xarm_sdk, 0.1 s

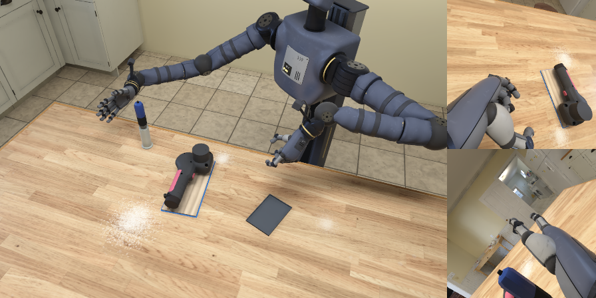R 735 -209 213, 0 100 1, 100 0 6, 48, tips 68 88 87, 34 146 93, 5 157 98, -23 148 93, -50 124 82. L 426 253 206, 27 -71 -65, -70 -61 38, 39, tips 15 -10 115, 15 -84 117, 6 -44 75, -10 -41 66, -21 -39 60. Base. Camera 992 856 1016, -38 -60 -70, -84 53 0
right.set_servo_cartesian([734.6, -208.7, 213.2, 83.8, -86.3, -173.7])
right.set_gripper_position(428)
right.move_thumb(68.5, 88.2, 86.6)
right.move_index(34.3, 145.9, 92.6)
right.move_middle(5.4, 157.2, 97.5)
right.move_ring(-22.9, 148.0, 93.0)
right.move_little(-49.7, 124.0, 81.6)
left.set_servo_cartesian([426.3, 253.4, 205.6, 149.3, -41.3, -27.6])
left.set_gripper_position(347)
left.move_thumb(15.1, -9.5, 115.3)
left.move_index(14.7, -83.9, 116.6)
left.move_middle(5.7, -43.5, 74.5)
left.move_ring(-9.9, -40.6, 65.7)
left.move_little(-21.3, -39.1, 59.7)
base.move(0.0, 0.0, 0.0)

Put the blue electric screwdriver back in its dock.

finish()
